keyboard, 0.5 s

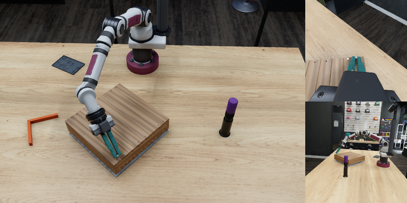R -144 962 615, 40 76 -51, -80 2 -60, 6. Camera 1080, -1 74 67, 100 1 0

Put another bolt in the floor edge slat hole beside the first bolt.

> f5 x6
